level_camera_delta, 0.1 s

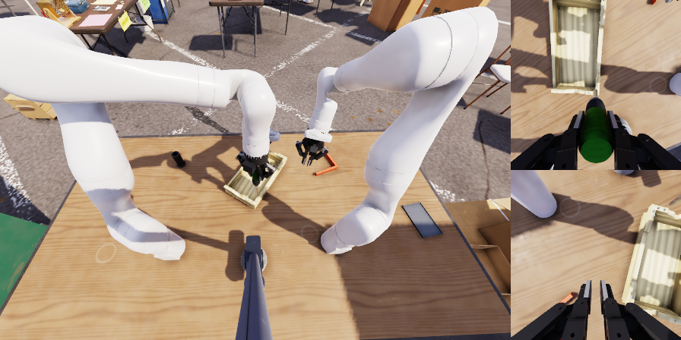R 217 616 447, -9 96 -27, -95 0 30, 12. L 4 545 337, 1 100 1, 88 -1 -48, 33. Camera 1573, 0 84 54, 100 0 0

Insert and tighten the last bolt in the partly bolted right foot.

R546485520509500497500 L506518499500500499490
